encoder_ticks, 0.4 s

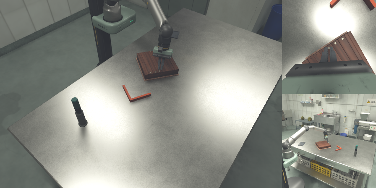R joints 6 59 -24 56 9 56 43, 720 -262 75, 11 -27 -96, -90 -44 2, 6. Torso joints 430. Base. Camera 1252 -1091 933, -42 51 -75, 77 64 0
2120,2717,1778,2690,2146,2684,2536,6,430,0,0,2048

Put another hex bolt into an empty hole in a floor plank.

2120,2722,1779,2694,2147,2675,2537,4,430,0,0,2048
